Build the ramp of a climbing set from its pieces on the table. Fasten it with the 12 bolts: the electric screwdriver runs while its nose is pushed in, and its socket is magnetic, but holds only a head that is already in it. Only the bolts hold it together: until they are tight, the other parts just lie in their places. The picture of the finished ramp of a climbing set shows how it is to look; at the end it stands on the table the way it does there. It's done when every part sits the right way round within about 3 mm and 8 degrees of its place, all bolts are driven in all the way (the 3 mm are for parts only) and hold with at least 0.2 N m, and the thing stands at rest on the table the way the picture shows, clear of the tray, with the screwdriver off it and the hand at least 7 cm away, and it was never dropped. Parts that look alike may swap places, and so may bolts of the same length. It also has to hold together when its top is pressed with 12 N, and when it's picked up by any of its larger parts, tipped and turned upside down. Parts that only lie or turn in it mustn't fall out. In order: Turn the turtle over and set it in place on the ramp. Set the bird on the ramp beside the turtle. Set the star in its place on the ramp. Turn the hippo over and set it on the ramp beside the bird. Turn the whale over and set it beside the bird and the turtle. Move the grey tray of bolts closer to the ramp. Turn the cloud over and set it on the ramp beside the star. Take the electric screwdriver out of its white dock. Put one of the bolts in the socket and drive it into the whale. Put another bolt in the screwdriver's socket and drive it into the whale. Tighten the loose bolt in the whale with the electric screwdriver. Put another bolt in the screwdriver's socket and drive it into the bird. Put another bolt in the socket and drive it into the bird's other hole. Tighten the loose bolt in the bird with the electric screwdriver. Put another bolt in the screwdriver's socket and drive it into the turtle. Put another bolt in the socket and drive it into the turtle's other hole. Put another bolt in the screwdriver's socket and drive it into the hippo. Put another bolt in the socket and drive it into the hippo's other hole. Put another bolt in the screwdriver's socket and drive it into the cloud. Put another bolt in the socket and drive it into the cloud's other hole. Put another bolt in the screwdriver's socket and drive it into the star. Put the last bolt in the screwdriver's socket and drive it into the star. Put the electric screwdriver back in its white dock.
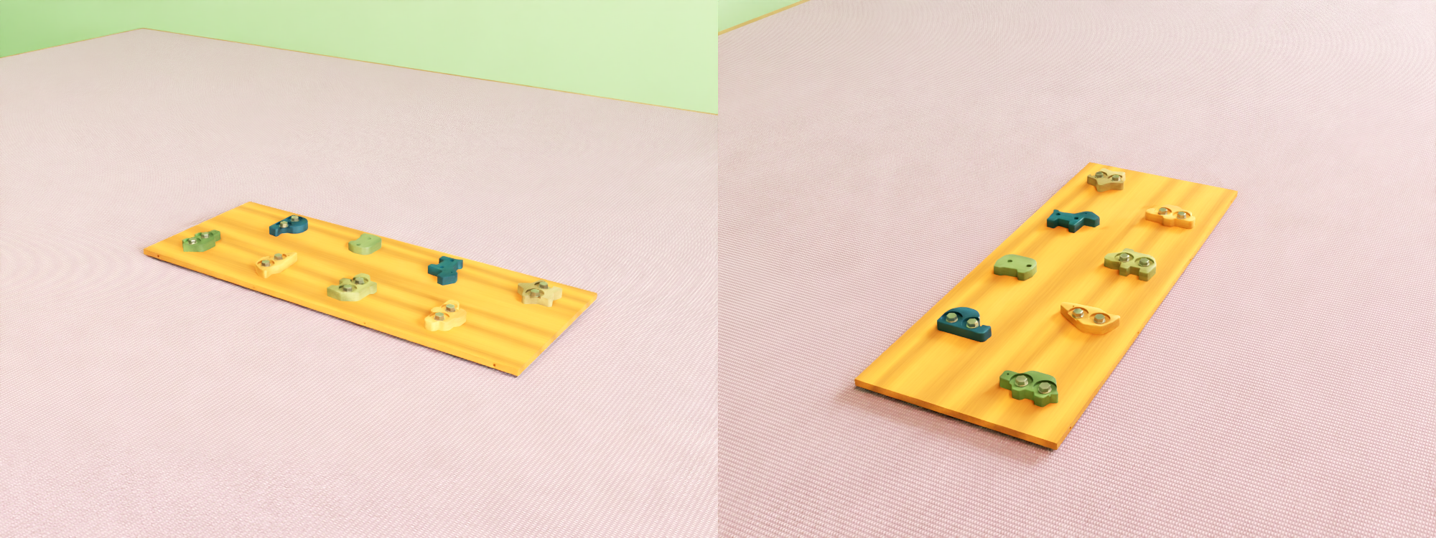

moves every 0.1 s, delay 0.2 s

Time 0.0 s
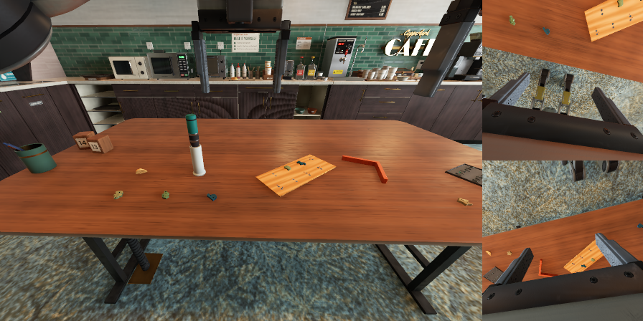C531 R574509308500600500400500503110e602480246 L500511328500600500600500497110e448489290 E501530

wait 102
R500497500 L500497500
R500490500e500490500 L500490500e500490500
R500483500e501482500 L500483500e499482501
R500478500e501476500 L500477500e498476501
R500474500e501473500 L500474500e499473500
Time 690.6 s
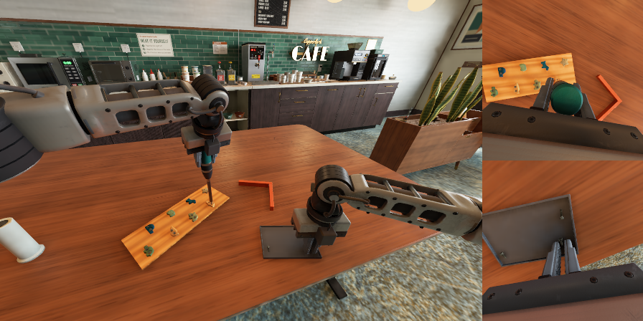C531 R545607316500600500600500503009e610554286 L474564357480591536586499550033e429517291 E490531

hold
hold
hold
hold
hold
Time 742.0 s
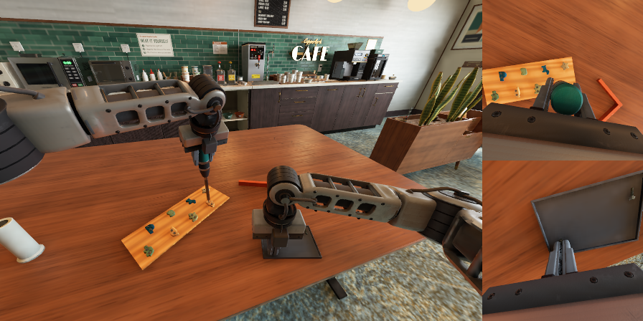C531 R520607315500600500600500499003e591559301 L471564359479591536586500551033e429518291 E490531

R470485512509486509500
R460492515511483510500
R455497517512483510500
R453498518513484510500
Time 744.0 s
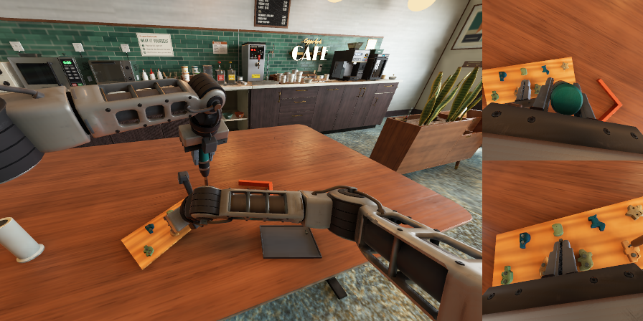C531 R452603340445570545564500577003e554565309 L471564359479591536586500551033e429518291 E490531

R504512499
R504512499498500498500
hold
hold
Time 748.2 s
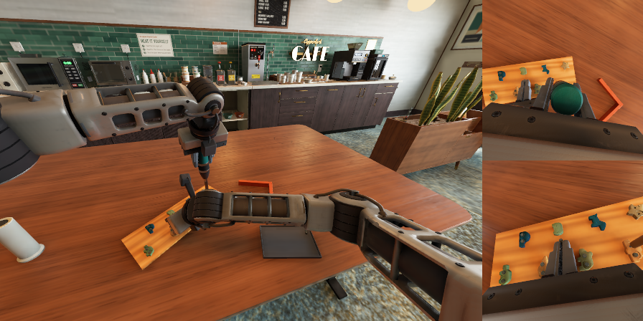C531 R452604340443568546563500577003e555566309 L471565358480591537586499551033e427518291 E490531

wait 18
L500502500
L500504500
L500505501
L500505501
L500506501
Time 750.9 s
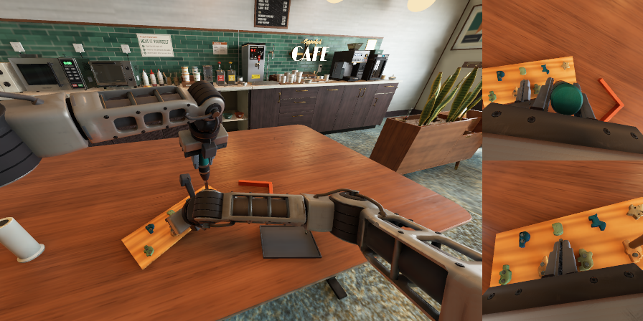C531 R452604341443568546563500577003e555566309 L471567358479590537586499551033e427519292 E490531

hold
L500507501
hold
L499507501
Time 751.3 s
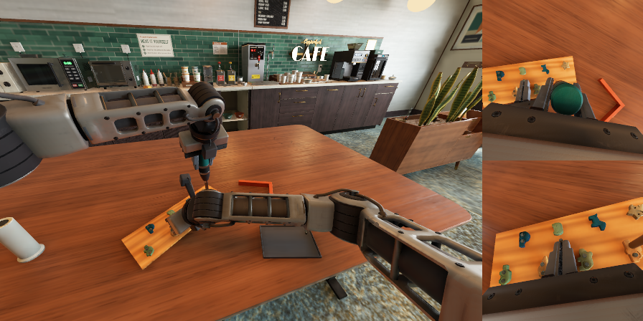C531 R452604341443568546563500577003e555566309 L471567358479590537586499551033e427519292 E490531

hold
L500508501
L500508501
L500508501
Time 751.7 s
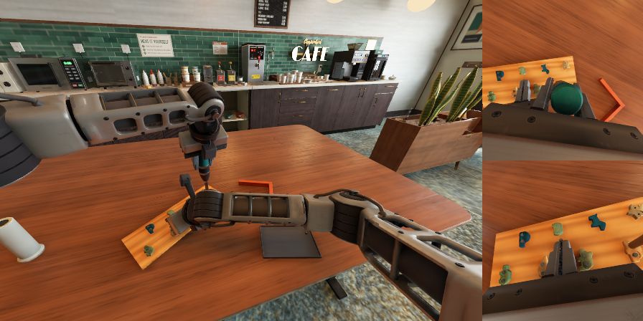C531 R452604341443568546563500577003e555566309 L471567358480590537586498551033e427519292 E490531

hold
L500509501
hold
hold
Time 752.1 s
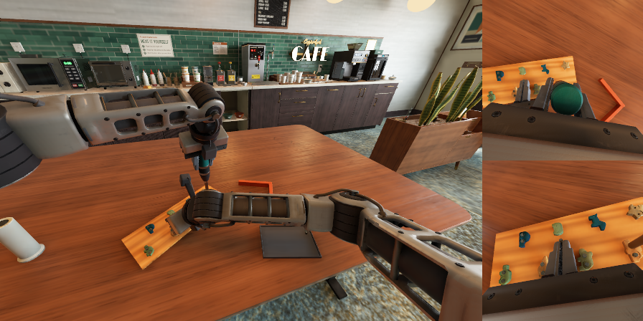C531 R452604341443568546563500577003e555567309 L471568358479590538586499551033e427519292 E490531

hold
hold
hold
hold
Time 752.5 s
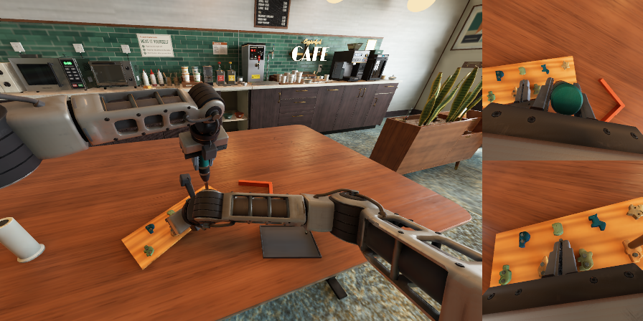C531 R452604341443568546563500577003e555567309 L471568358479590538586499551033e427520292 E490531

hold
hold
hold
hold
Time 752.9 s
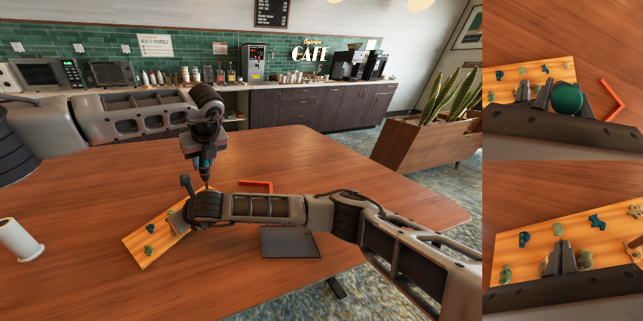C531 R452604341443568546563500577003e555566309 L471568358479590538586499551033e427520292 E490531

hold
hold
hold
hold
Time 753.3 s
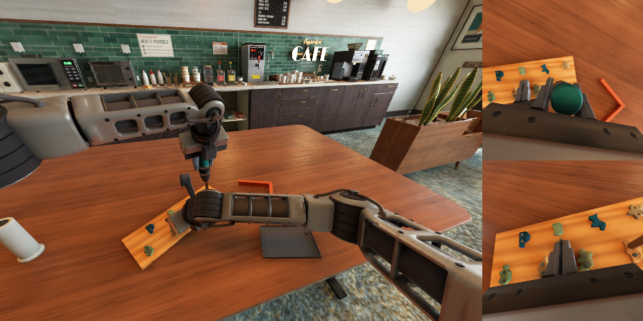C531 R452604341443568546563500577003e555566309 L471568358479590538586499551033e427520292 E490531

hold
hold
hold
hold
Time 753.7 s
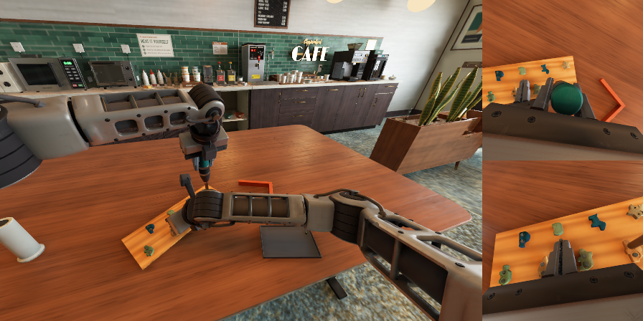C531 R452604341443568546563500577003e555566309 L471568358479590538586499551033e427520292 E490531

hold
hold
hold
hold
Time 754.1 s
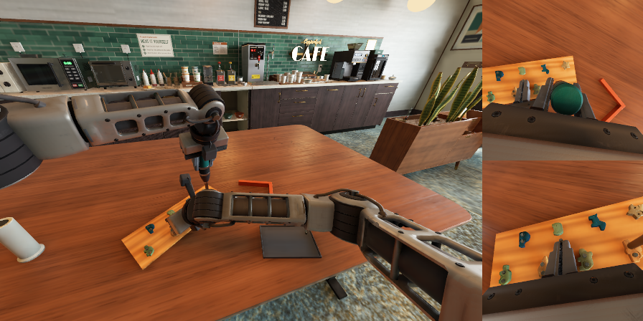C531 R452604341443568546563500577003e555566309 L471568358479590538586499551033e427520292 E490531

hold
hold
hold
hold
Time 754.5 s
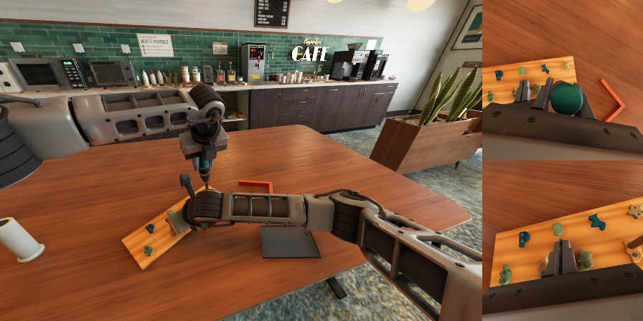C531 R452604341443568546563500577003e555566309 L471568358479590538586499551033e427520292 E490531

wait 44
L499504501
L499500501
L499497501
L500494500
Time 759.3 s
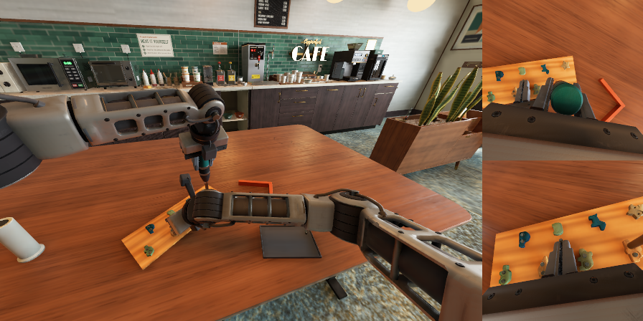C531 R452604341443568546563500577003e555566309 L471568358479590538586499551033e427520292 E490531

L500490500
R503510500 L500487500
R503505499 L500483501
R503499499 L499474501
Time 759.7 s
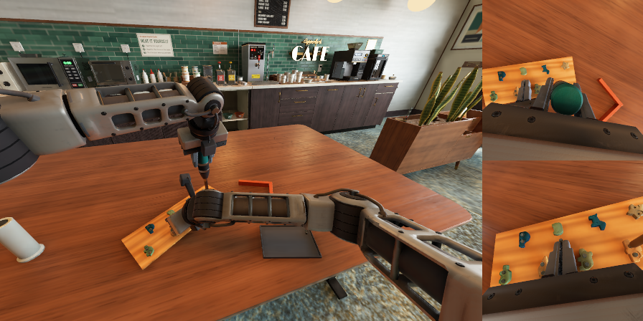C531 R452604340443568546563500577003e555566309 L471564358480591537586499550033e427518291 E490531

R502490499498498499500 L500464500
R500482499499495501500 L500457498
R501479493499489504500 L498459492
R503480484498482507500 L496467485
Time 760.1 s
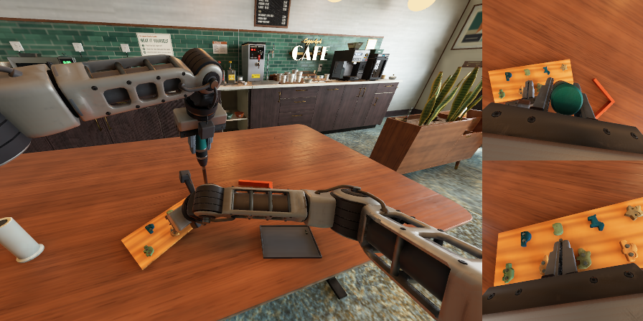C531 R453600340444570543562501579003e555565309 L471552358480591537586499550033e429513290 E490531

R506484476498480509500e530492499 L493478478
R509490469498480510500 L491490471499500500500
R511494466498479510500 L490498468
R513496466499479510500 L490501468
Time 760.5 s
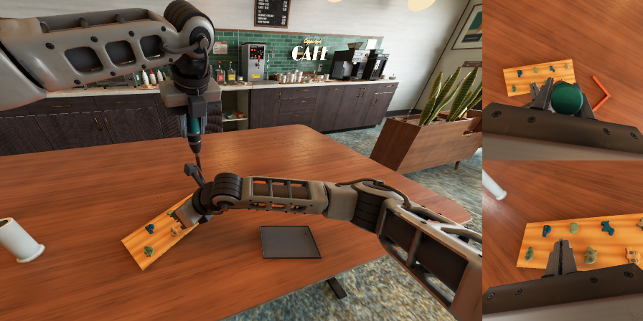C531 R455593332427564525539508592003e564561310 L469539350480591537586499550033e426506286 E490531

R518494471500480511500 L491501472
R522493479500481512500 L494500479
R522492493499483511500e523512486 L497500489
R520491506500484511500 L499500496
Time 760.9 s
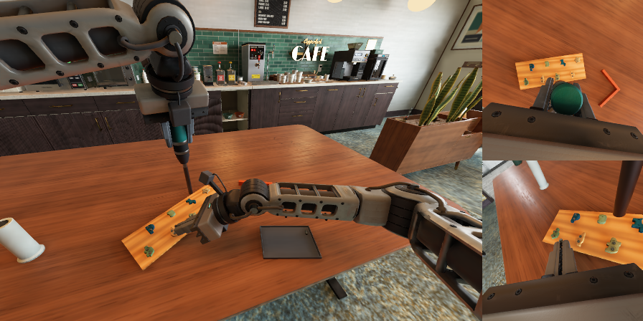C531 R462590318414551500508513599003e578561306 L465540337480591537586499550033e416505282 E490531

R516492516500483512500
R511493522501482514500
R506493525501482516500
R504492527501483516500
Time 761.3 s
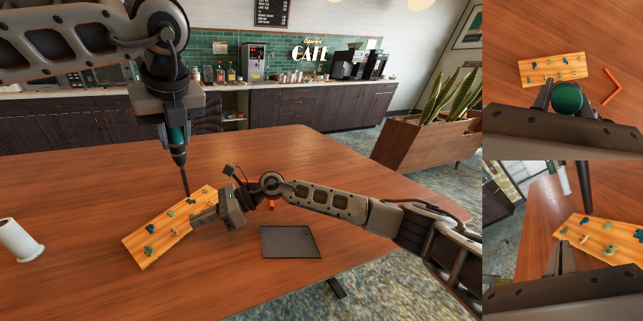C531 R470586322409535477481512597003e584568301 L464539335480591536586499550033e414504281 E490531

R501493525501485515500
R496495522501487513500 L500500500
R491498513500490510500
R489500501
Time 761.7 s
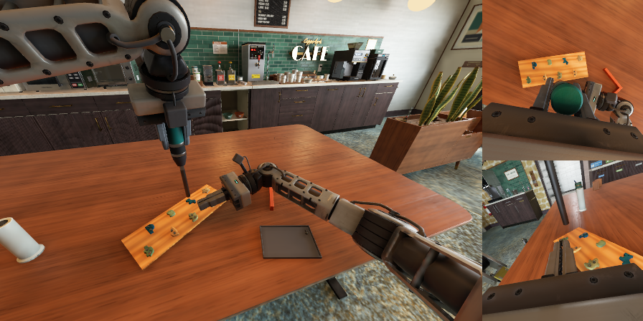C531 R471583333412514455455504589003e570574303 L464539335480591536586499550033e414504281 E490531

R491502496
R496502497
hold
hold
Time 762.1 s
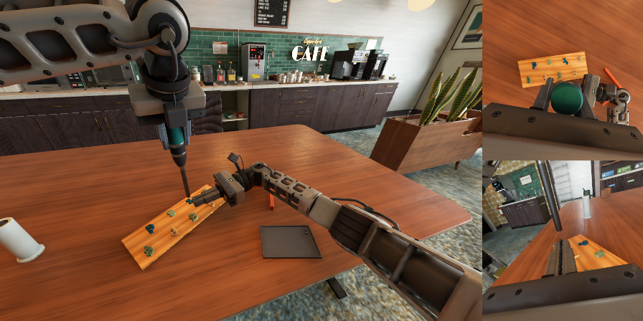C531 R467583335414508450449500586003e558573305 L464540336480591536586499550033e414505281 E490531

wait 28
R499499500
R497497499
R495495498
R495494497
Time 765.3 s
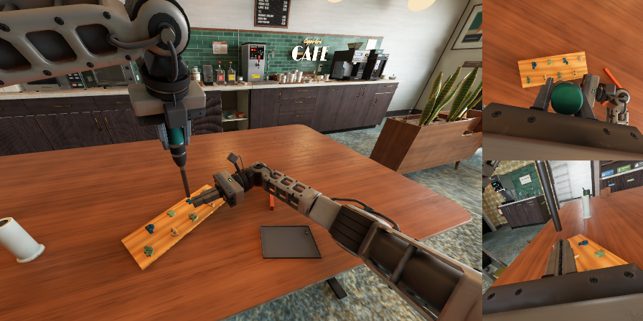C531 R467583334414509450450501586003e558573305 L464540335480591536586499550033e414505281 E490531

R496494498
R498494499
R499493500
R500493500
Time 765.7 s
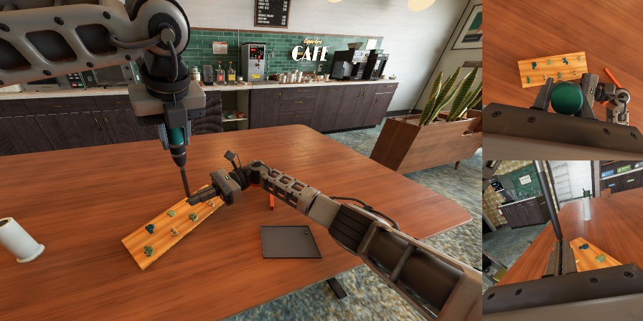C531 R465580334414509450450501586003e558572305 L464540335480591536586499550033e414505281 E490531

R500492500
R500492500
R500492500
R500494500500500502508
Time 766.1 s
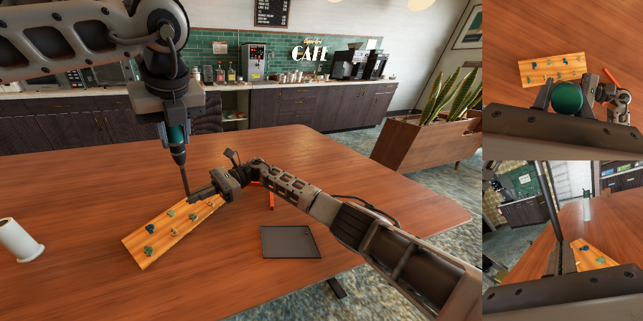C531 R465579334414510450450501586003e558571306 L464539335480591537586499550033e414504281 E490531

hold
hold
hold
hold
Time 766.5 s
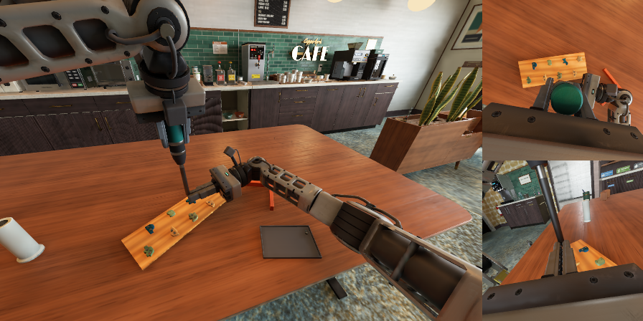C531 R465578334414509450450500587003e559571306 L464538335480591537586499551033e414504281 E490531

R500500500500500500500 L500499500500500500500
hold
hold
hold
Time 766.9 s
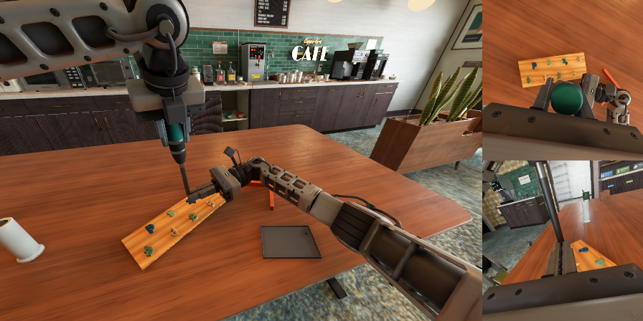C531 R465577334414509450450500587003e559571306 L464538336480591537586499551033e414504280 E490531

hold
hold
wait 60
R500499500500500500514
R500499500500500500507
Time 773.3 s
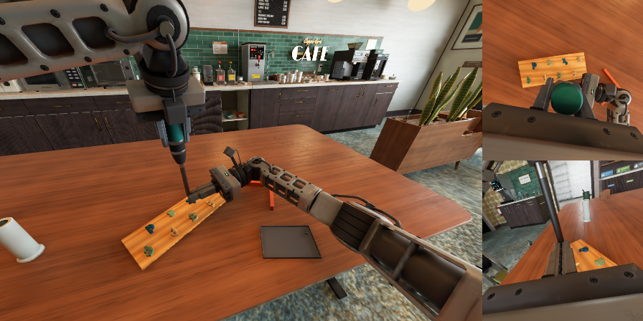C531 R465578334414509450450500587002e559571306 L464538336480591537586499551033e414504281 E490531

hold
hold
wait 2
R500502500
R500505500
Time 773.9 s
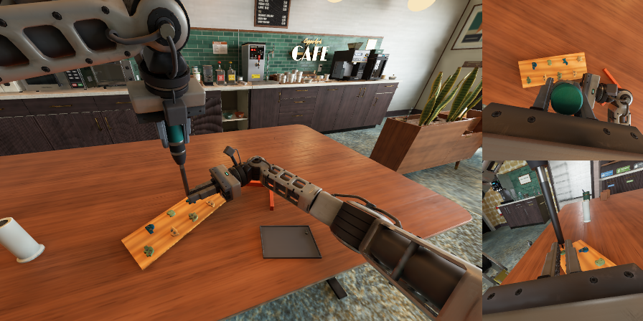C531 R465577334414509450450500587010e559571306 L464539336480591537586499551033e414504281 E490531

R502508501 L500499499
R505508502500500500500
R507505504499500499500
R510504506497500497500
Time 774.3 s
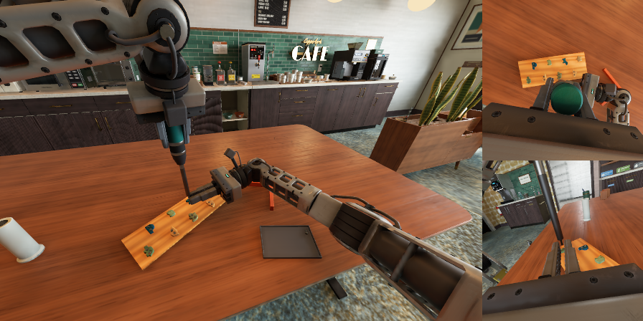C531 R466580334414509450450500587009e559572306 L464539335480591537586499551033e414504281 E490531

R514503508493502490500 L500499501
R518501510485504480500 L501500503
R522501508480506473500 L501504510
R524503503478508470500 L501510520
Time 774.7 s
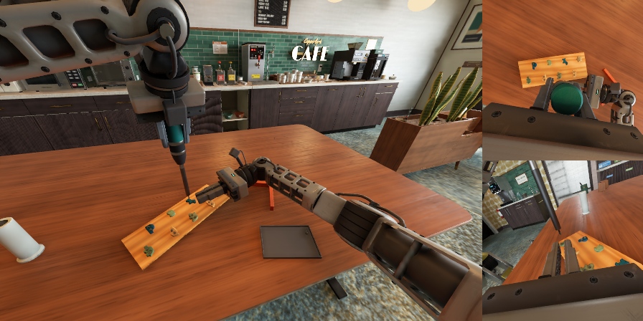C531 R471581337414515451453514587009e561571306 L464539336480591537586499551033e414504281 E490531

R525506499477511469509 L503515530
R527508497477513469500 L505519538
R528508496478515470500 L504521541
R528507495479517470500 L503521541
